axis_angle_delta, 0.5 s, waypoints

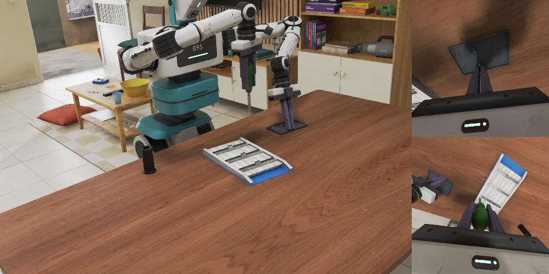R 420 10 257, 1 0 -100, 21 -98 0, 35. L 417 243 20, 30 -9 -95, 27 96 0, 4. Base. Camera 1553 -1097 722, -73 57 -39, 64 77 -7

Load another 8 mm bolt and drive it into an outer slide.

right position: 0.0 0.0 0.1; gripper: 0.0
left position: -0.5 0.1 0.0; gripper: 1.4
base: 0.0 0.0 0.0
